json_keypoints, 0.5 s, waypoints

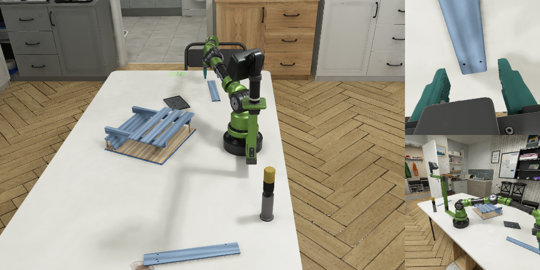R 171 -629 60, 5 -25 -97, 98 19 0, 62. Camera 27 1501 971, 8 -85 -52, -100 -8 -3
{"arm": {"points": [165.3, -598.9, 175.9, 131.1, -636.7, 59.8, 211.7, -621.4, 60.1]}}

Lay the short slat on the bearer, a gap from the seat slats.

{"arm": {"points": [163.5, -600.3, 173.4, 128.7, -639.8, 58.1, 209.4, -625.9, 58.0]}}
